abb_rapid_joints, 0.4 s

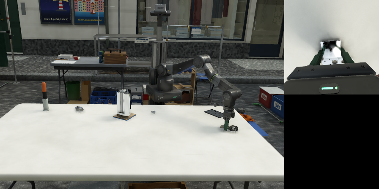R joints -20 78 32 -2 68 150, 781 191 776, 4 -1 -100, -77 64 -4, 62. Torso joints 445. Base. Camera 2185 -789 1518, -92 25 -31, 25 97 2
MoveAbsJ [-20.4,77.6,32.0,-1.7,68.0,150.5], vmax, fine, tool0;
g_MoveTo 61.6;
Set_torso [445.0];
Set_base [0.0,0.0,0.0];

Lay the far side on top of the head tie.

MoveAbsJ [-20.3,77.2,31.8,-1.7,68.8,150.4], vmax, fine, tool0;
g_MoveTo 51.6;
Set_base [0.2,0.2,0.0];
